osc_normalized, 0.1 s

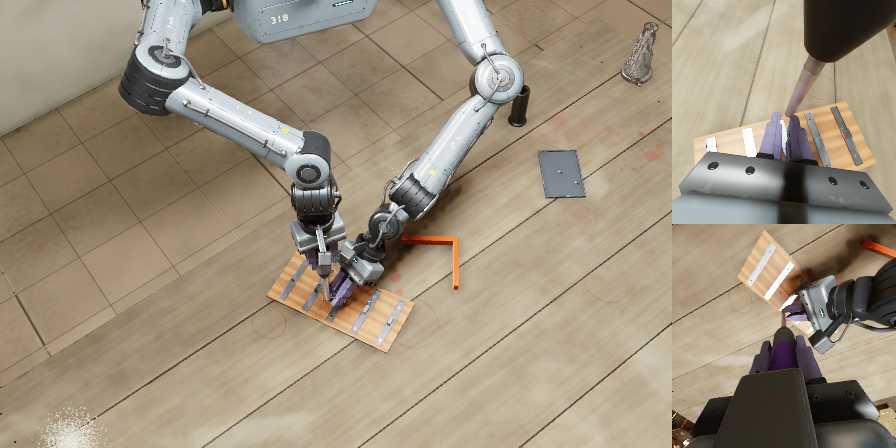R 506 -123 251, -1 0 -100, -8 100 0, 33. L 503 -107 82, 24 -67 -71, -94 -34 0, 12. Base. Camera 1356 -250 1563, -57 11 -81, 28 96 -7

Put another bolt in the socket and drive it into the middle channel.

[0.000, 0.000, 0.000, 0.000, 0.000, 0.000, 1.00, 0.000, 0.000, 0.000, 0.000, 0.000, 0.000, 0.65, 0.000, 0.000, 0.000]
